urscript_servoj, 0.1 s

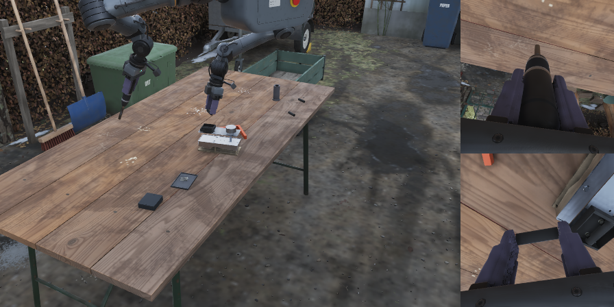R joints 40 21 -82 77 -50 -34 47, 395 -32 162, 7 21 -98, -97 23 -3, 48. L joints 59 70 -89 120 -61 -47 161, 405 372 352, 37 22 -91, -50 86 0, 33. Torso joints 706. Base. Camera -1179 1071 975, 69 -54 -48, -61 -79 0
servoj([0.6988, 0.3678, -1.4330, 1.3432, -0.8641, -0.5938, 0.8274]) # right
rq_move(124) # right
servoj([1.0318, 1.2227, -1.5555, 2.0974, -1.0734, -0.8195, 2.8135]) # left
rq_move(165) # left
set_torso([0.706])
set_base([0.000, 0.000, 0.0000])

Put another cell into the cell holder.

servoj([0.7527, 0.2869, -1.5238, 1.3066, -0.9414, -0.5901, 0.6886]) # right
rq_move(151) # right
servoj([1.0326, 1.2243, -1.5548, 2.0996, -1.0738, -0.8206, 2.8137]) # left
rq_move(254) # left
